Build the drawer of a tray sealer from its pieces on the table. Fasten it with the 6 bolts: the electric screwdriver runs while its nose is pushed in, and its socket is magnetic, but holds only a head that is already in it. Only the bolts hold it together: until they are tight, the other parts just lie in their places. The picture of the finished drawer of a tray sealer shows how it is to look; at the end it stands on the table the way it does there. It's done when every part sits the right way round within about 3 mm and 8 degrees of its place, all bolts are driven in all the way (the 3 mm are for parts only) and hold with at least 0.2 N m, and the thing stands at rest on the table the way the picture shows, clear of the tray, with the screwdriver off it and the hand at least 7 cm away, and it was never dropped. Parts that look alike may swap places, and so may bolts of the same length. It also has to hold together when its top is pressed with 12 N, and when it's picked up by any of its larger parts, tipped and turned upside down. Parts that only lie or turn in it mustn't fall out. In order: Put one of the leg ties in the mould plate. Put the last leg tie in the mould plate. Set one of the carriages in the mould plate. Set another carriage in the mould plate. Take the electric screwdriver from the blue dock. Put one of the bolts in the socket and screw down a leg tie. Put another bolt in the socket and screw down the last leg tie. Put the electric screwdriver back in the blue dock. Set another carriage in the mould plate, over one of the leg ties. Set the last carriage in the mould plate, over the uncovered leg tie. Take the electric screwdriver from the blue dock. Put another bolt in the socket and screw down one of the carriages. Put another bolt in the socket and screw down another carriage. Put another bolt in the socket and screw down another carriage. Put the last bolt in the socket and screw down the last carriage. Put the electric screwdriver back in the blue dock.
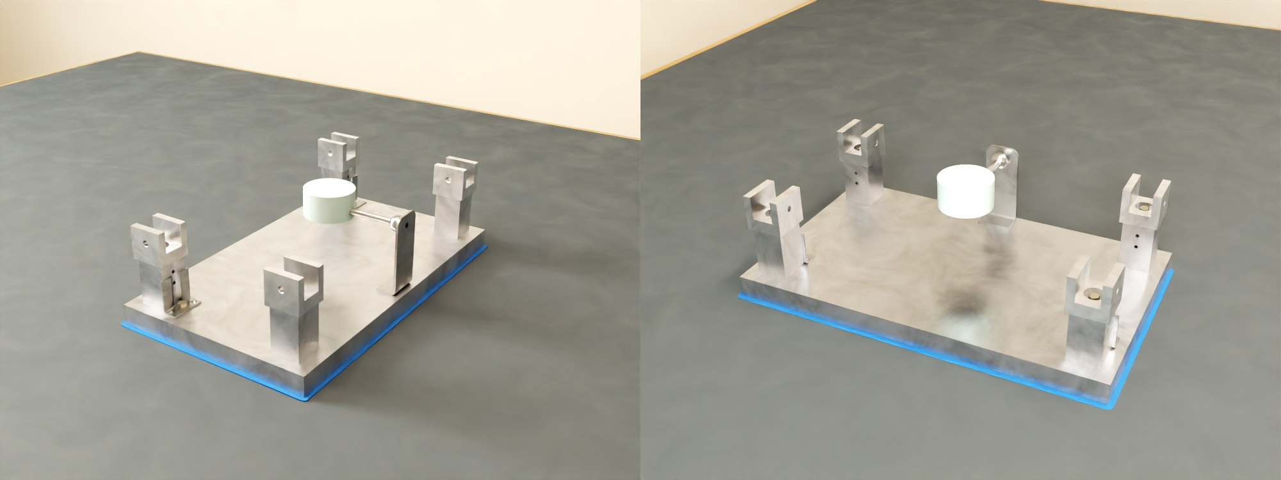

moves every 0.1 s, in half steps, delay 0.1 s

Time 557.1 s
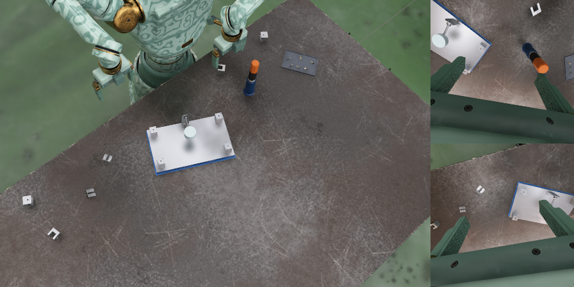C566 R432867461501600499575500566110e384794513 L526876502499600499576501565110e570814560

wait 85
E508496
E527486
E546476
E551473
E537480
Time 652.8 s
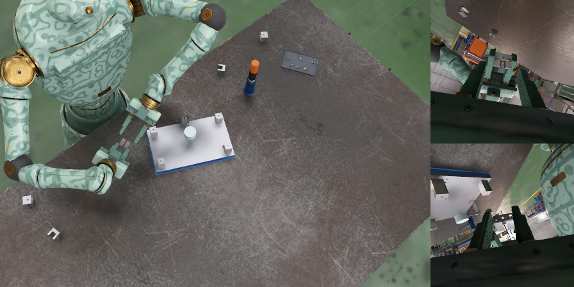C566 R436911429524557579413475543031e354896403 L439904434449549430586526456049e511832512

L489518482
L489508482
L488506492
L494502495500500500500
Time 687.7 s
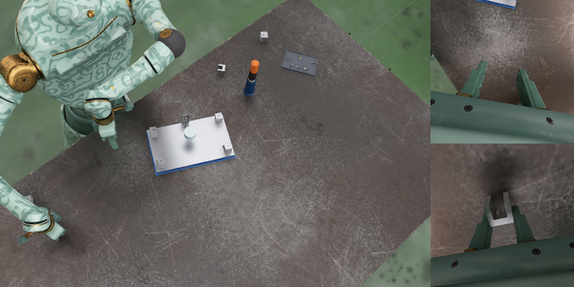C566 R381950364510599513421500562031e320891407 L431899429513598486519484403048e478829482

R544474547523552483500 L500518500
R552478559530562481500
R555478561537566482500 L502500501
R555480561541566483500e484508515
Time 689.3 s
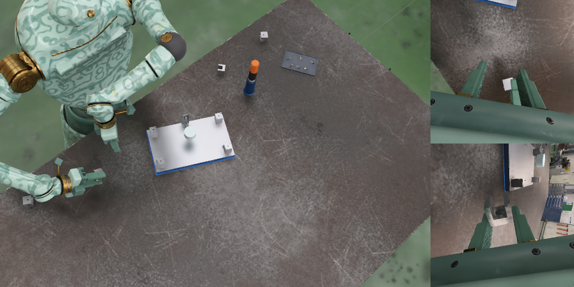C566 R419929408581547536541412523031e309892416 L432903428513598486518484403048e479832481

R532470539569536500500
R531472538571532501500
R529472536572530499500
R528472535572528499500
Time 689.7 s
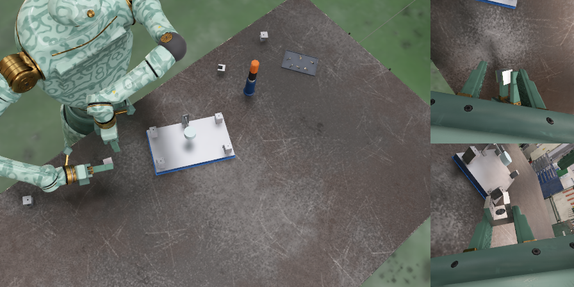C566 R426923417590529533540415465031e308895418 L432903428513598486518484403048e479832481

R525472535574526501500
R524470534574524501500
R520474528567522500500
R516480522559518499500
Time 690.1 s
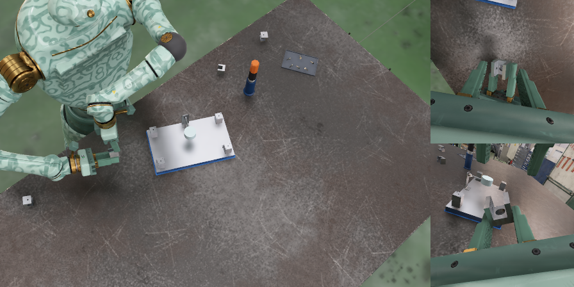C566 R432917425596513525528449419031e308898420 L432903428513598486518484403048e479832481

R512484516545514500500
R509488511530508499500
R506494505514504499500
hold
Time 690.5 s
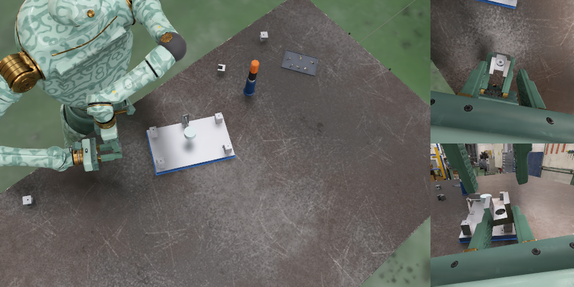C566 R435913428598505518519480404031e309901422 L432903428513598486518484403048e479832481

hold
R499498502
R499498502500500500500
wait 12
L499502502
L497510500499500502500
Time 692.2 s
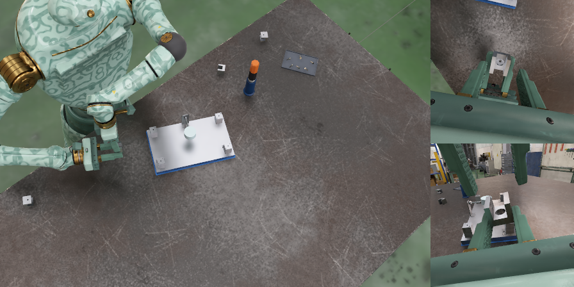C566 R435913428598505518518482403031e309901423 L432903428513598486518484403048e479832481

L497518500
L500524500497500500500
L501526498
L501520498
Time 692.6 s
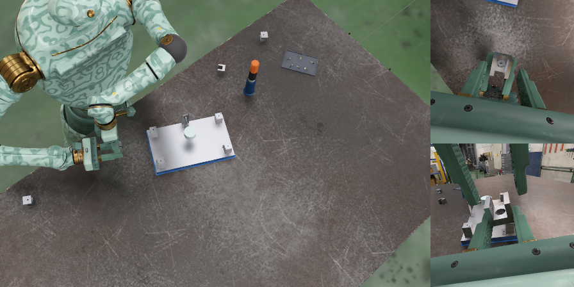C566 R435913428598505517518482403031e309901423 L431906428512598485519483403048e479834480

L503514500
hold
L502502501
hold
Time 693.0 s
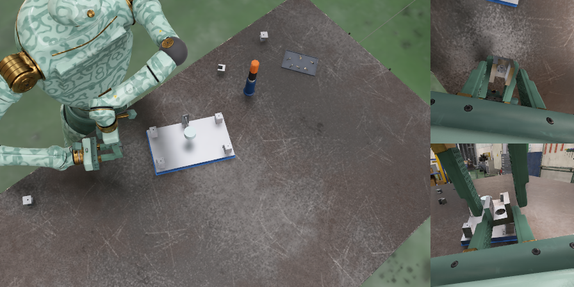C566 R435913428598505518518482403031e309901423 L432910428512598485518483403048e480836480

L500500500500500500460
L500498500500500500460
L499498502500500500464
hold
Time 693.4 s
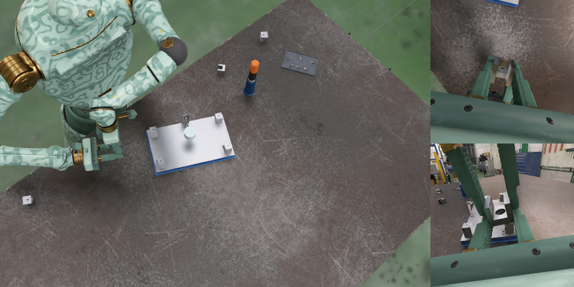C566 R435913428598504517518482403031e309901423 L432910428512598485519483403030e480836480

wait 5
R500500503500500500515
R500500503500500500509
hold
R500498500
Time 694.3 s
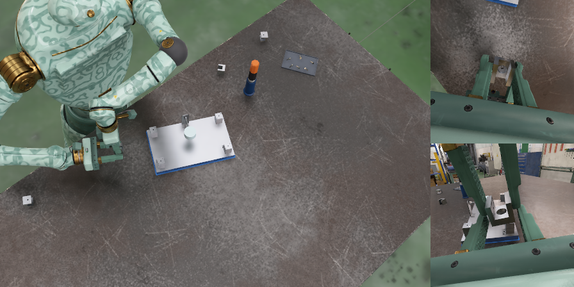C566 R435913429598504517518482403040e309902423 L432910428512598485519483403030e480836480

hold
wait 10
R497500500
R490498499
R479498497
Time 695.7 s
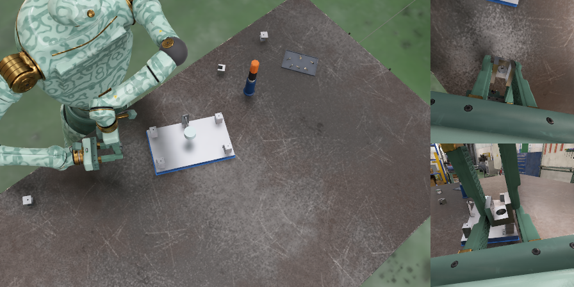C566 R435913428598504517518482403040e309901423 L432910428512598485519483403030e480836480

R464496493e470498532
R454496489 L500500503500502500500
R450496491e464498548 L506502508501508498500
R454496492 L514506517504518498500
